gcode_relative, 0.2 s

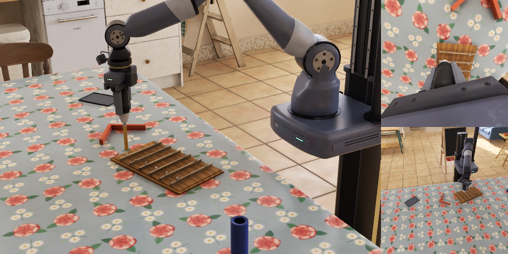R 612 -194 173, 1 1 -100, -78 -62 -1, 36. Base. Camera 1098 1287 773, -39 -83 -40, -90 44 -3

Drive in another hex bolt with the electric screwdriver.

G91 G1 X2.0 Y-0.3 Z-0.2 A-0.4 B0.5 C0.2 S0.0
